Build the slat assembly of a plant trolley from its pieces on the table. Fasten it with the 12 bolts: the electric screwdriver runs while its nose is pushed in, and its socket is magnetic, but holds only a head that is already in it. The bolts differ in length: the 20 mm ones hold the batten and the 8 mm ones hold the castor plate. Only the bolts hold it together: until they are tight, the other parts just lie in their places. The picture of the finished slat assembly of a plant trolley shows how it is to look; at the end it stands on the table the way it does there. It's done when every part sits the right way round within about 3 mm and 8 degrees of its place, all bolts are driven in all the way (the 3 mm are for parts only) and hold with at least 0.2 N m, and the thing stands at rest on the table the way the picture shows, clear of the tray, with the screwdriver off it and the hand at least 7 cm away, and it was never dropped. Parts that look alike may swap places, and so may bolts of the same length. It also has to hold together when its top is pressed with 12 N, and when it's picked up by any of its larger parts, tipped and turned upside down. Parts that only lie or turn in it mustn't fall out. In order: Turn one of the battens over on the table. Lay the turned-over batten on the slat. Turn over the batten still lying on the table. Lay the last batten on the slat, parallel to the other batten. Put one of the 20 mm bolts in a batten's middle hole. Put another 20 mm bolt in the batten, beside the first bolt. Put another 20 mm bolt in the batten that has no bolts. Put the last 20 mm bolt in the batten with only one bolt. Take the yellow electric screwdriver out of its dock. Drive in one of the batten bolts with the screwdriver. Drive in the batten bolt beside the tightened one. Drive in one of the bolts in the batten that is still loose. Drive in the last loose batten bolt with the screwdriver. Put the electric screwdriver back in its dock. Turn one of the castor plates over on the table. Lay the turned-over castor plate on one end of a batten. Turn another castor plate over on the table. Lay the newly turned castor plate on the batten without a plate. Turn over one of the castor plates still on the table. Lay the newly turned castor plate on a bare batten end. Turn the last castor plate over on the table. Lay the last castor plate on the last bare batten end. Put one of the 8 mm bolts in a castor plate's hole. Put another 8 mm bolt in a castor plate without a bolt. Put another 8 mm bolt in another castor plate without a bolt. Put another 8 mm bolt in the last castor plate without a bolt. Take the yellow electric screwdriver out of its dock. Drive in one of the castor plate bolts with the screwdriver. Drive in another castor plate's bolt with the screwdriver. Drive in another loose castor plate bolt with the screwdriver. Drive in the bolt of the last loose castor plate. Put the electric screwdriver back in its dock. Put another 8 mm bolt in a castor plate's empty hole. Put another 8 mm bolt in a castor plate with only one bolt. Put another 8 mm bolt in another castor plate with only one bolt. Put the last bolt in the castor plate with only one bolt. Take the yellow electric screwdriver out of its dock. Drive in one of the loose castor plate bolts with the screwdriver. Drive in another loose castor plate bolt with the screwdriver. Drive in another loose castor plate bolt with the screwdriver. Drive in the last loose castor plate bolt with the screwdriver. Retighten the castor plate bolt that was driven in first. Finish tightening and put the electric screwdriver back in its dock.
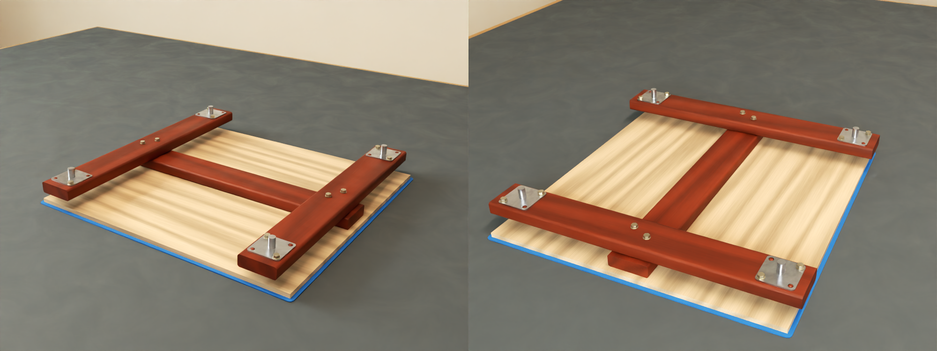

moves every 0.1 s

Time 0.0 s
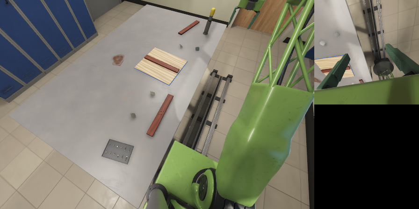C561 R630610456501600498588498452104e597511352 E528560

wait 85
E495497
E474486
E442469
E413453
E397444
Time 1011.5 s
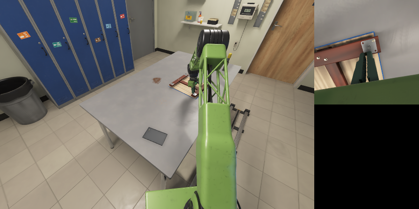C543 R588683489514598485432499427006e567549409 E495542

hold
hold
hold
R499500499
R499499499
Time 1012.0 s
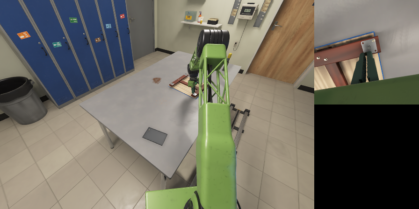C543 R588683489514598485432499427006e567549409 E495542

hold
R500499500
R500500500
R500501500
R500502500
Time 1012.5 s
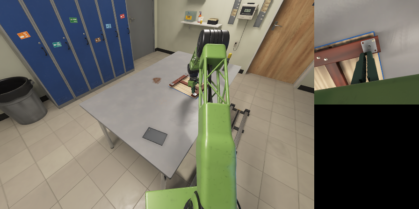C543 R588683489514598485432498427006e567549409 E495542

R500503500
hold
hold
hold
hold
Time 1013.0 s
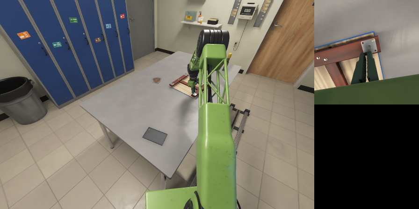C543 R588683489514598485432498427006e567549409 E495542

hold
R500501500
R500499500
hold
R500499501
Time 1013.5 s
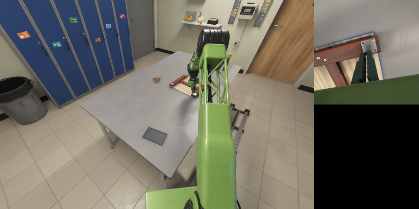C543 R588683489514598485432498427006e567549409 E495542

hold
hold
R501501500
R501503500
hold
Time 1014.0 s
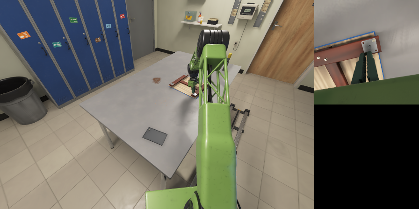C543 R588683489514598485432498427006e567550409 E495542

hold
hold
hold
hold
hold
